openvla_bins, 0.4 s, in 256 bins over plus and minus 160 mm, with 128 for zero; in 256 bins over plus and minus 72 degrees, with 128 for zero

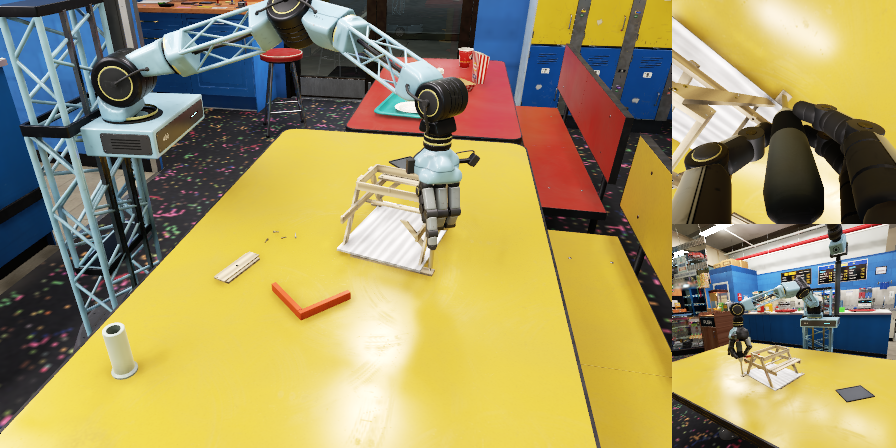R 217 -11 1191, 1 88 47, 19 47 -86, 24, tips 0 -22 175, 30 18 177, 0 26 178, -30 95 176. Base. Camera 729, -1 -87 -49

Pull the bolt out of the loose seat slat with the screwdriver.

129 130 126 128 91 107 16 128 128 128 128 128 128 128 128 128 128 128 128 128 128 128
